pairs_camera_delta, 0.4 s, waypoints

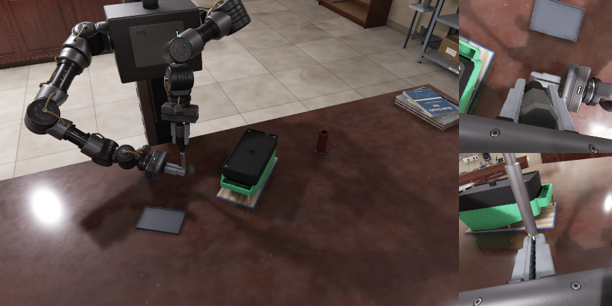R -172 67 1247, 97 25 1, -16 64 -75, 4. L -163 -44 1146, -5 90 44, -99 -11 11, 29. Base. Camera 922, 0 -77 -64

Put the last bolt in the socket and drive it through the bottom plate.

R: position x=+0 y=-2 z=-1 rotation rx=-0.2 ry=+0.2 rz=-0.4 grip=-4 | L: position x=+0 y=+2 z=+3 rotation rx=-0.1 ry=+0.0 rz=+0.0 grip=-29 | base forward=+0 left=+0 turn_left=+0.0
